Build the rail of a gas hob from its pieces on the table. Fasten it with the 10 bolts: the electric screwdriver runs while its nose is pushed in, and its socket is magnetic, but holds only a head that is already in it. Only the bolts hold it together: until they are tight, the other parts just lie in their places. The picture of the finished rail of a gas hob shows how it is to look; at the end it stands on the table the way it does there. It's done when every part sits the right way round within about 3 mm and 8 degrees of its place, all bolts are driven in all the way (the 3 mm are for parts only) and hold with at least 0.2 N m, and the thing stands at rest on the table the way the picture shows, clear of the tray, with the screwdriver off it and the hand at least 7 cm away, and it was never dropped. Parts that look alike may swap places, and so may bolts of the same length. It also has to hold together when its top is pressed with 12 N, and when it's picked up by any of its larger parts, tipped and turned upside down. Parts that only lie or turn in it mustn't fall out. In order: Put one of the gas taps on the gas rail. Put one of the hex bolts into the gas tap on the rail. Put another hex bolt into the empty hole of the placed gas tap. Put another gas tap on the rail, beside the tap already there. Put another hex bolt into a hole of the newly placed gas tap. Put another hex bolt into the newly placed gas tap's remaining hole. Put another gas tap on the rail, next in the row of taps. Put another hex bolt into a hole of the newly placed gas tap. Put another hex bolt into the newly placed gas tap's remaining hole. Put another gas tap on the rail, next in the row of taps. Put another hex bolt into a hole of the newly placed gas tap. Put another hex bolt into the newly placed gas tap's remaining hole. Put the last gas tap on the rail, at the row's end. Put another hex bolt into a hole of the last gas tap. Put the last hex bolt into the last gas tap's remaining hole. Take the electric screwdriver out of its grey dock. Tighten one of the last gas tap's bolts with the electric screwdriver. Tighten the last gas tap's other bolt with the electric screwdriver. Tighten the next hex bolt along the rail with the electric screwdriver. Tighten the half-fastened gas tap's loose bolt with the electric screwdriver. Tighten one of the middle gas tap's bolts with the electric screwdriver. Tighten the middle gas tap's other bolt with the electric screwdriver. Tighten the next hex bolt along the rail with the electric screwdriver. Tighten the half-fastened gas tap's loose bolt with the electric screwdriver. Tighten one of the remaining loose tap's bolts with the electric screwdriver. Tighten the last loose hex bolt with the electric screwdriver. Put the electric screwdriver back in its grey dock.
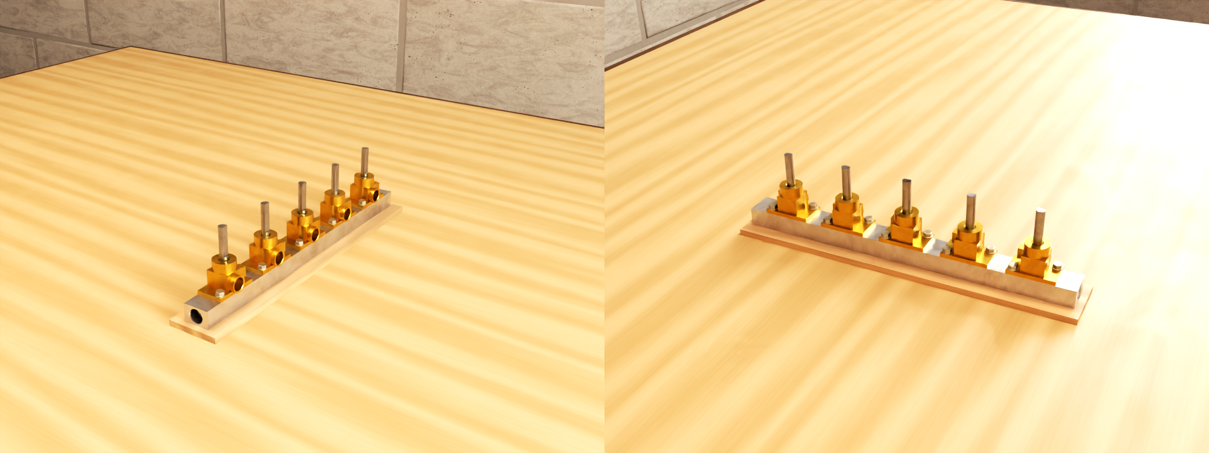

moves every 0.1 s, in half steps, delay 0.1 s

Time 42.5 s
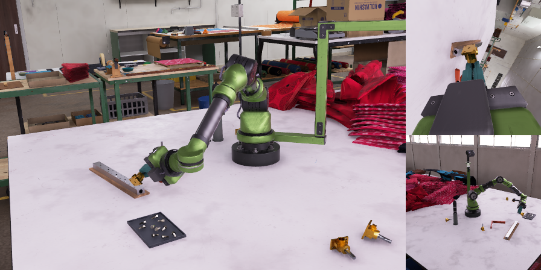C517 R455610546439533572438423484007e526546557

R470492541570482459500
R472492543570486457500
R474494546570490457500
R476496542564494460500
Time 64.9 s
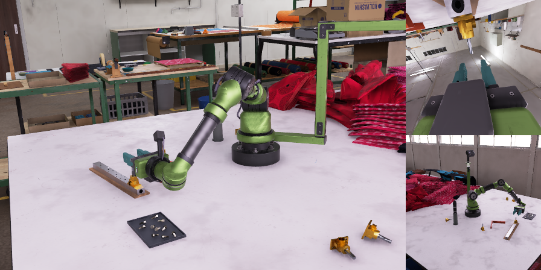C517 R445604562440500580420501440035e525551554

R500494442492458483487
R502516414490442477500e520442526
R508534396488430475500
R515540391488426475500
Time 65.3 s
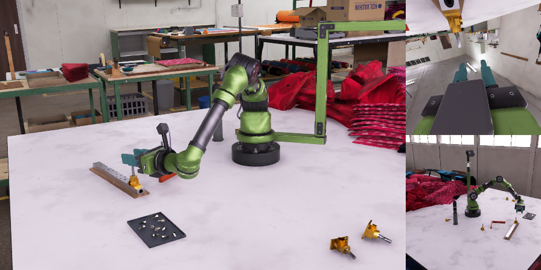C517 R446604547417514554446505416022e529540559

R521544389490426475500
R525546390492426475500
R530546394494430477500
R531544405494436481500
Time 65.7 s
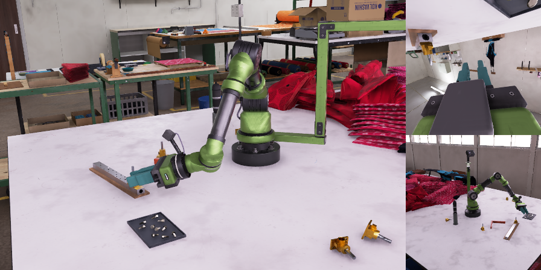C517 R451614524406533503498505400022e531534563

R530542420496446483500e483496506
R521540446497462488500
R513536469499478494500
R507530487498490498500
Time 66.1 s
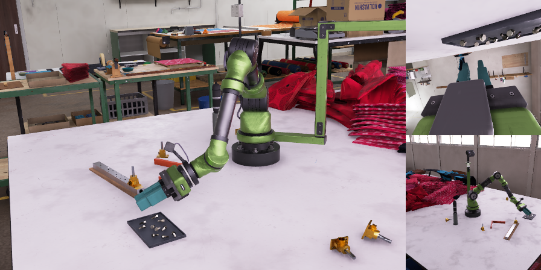C517 R456623509414542471532501405022e528535563

R502522496
hold
hold
R500500500
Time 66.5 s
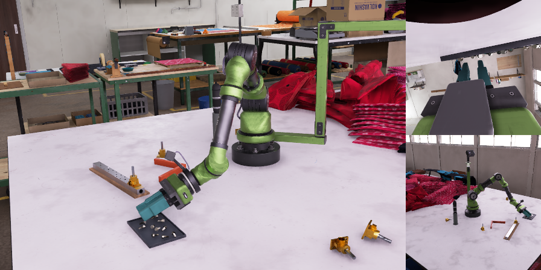C517 R457626508415542468535500406022e528536562

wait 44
R500500500500500500494
hold
hold
hold
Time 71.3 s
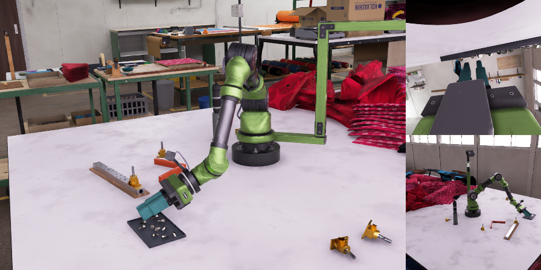C517 R457626508415542469535500406016e528537562

R500504498500498500500
R504512496500496500500
R504516496502496500500
R504514496
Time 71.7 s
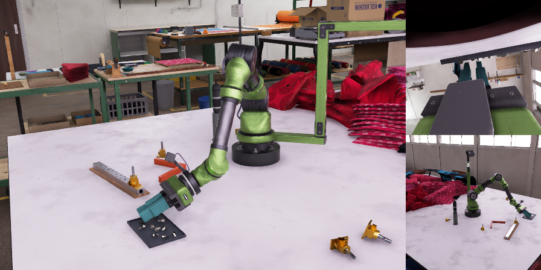C517 R458629508416542467537500407016e528538561

R500508498500498500500
R500506500
R500506500
R502506500
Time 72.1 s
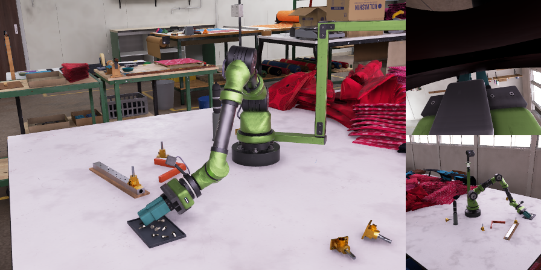C517 R458630507416542466537500407016e527539560

hold
R502506502
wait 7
R502502500
R502500500
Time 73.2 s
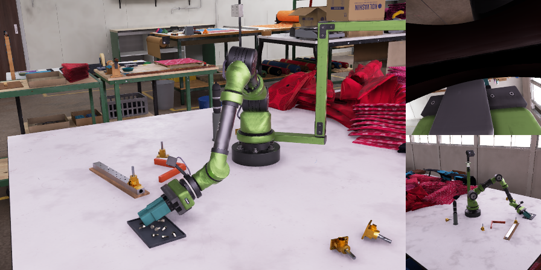C517 R458630507416542466537500407016e528539560

hold
hold
R500500500500500500484
hold
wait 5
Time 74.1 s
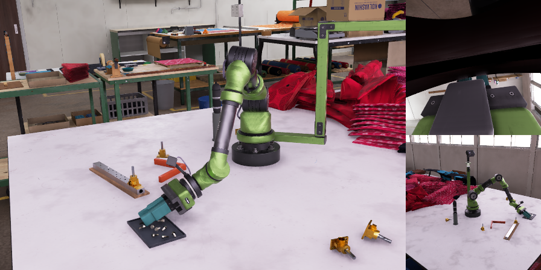C517 R458630507416542466537500407016e528539560

hold
hold
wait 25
R500496500
R498486500
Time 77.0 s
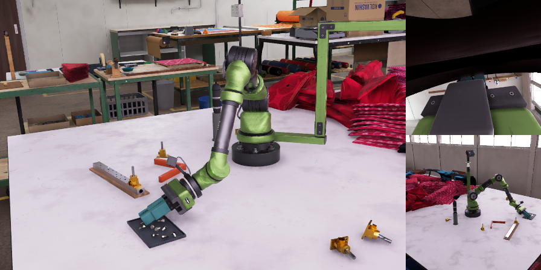C517 R458630507416542466537500407008e528539560

R498474502500500498500
R493456511499504492500
R486444523496508483500
R472442543493514467500
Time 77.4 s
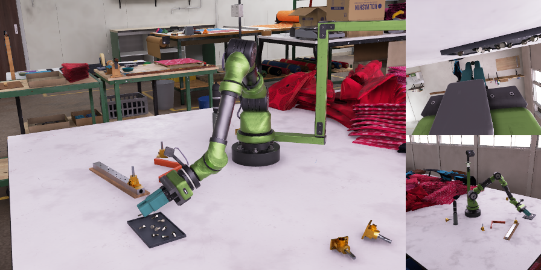C517 R457621510418547468535497406008e527531566

R462446563490522453500
R461452573489526447500e448436600
R465458571489528447500e436452604
R469466571489530449500
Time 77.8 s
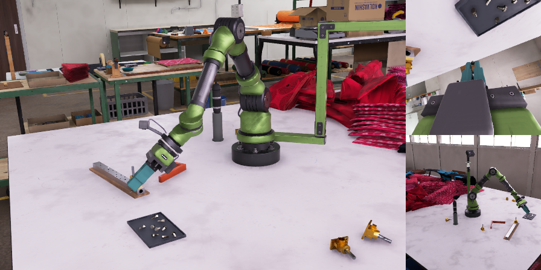C517 R449611524434572477513481403008e517517586

R475474570489530449500
R477484576489534445500
R478494586490540439500
R483508593488544433500
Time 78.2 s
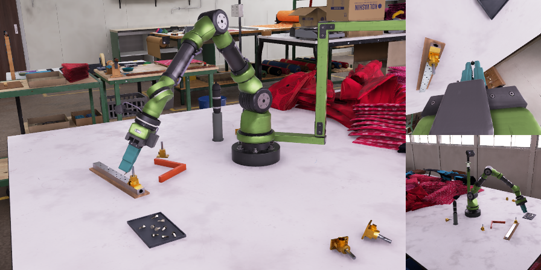C517 R443606541462591484479474406008e506515603

R485520595489546431500e441524551
R487530589490544435500e451528525
R493534578493538445500e459528506
R496536560496530457500e466528499
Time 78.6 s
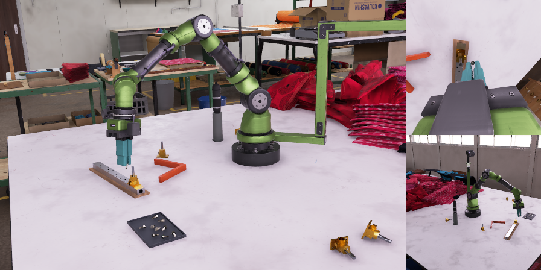C517 R440612560501598483441487420008e496520610

R497538536499518474500
R498538516499510488500e481520490
R499532506500504496500
R500524502
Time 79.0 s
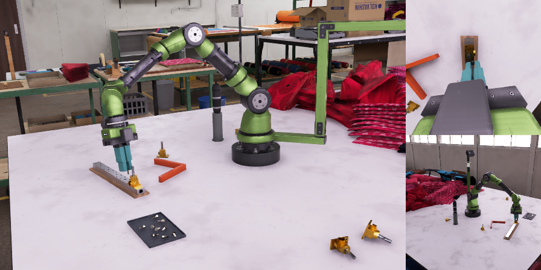C517 R440619564513597481433494426008e491525609

hold
hold
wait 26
R500502500
R500510500
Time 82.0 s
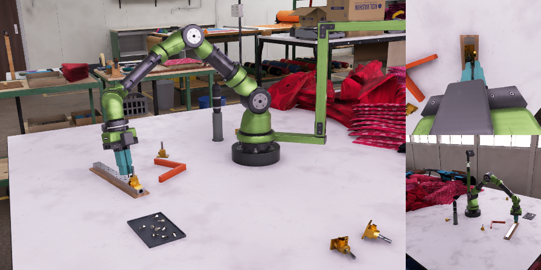C517 R440621565512597481433494426008e490525609

R498518500
R498518500
R500512500
R500508500
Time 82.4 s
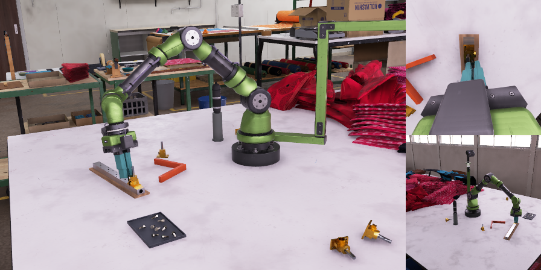C517 R439624565512597481433494426008e489526608

R500508500
R500506500
R500506500
hold
hold
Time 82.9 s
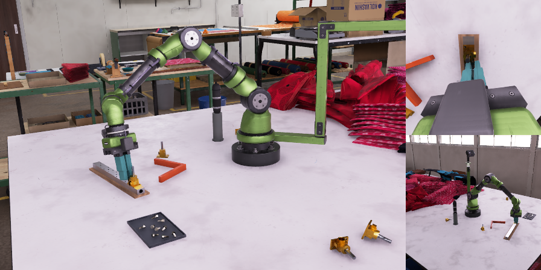C517 R439625565513597481433494426008e489527608

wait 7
R502502500
R502498500
R500496500
hold
R500500500
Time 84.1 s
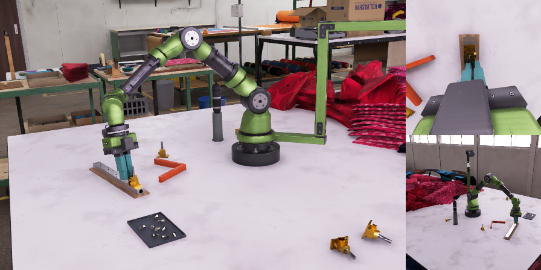C517 R439624565512597481433494426008e489527608

hold
R500506500
R500510500
hold
